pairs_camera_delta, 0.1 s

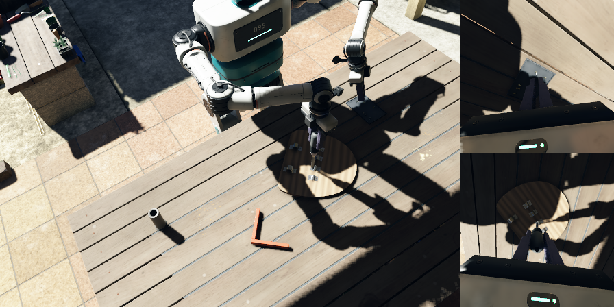R 303 -41 1342, 12 57 82, 51 67 -54, 31. L 561 -243 1620, 34 60 72, 34 -79 50, 8. Base. Camera 1287, -12 -57 -81

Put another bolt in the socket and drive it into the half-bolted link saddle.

R: position x=+0 y=-2 z=+0 rotation rx=-0.1 ry=+0.1 rz=-0.1 grip=-10 | L: position x=+0 y=-1 z=+0 grip=+1 | base forward=+0 left=+0 turn_left=+0.0
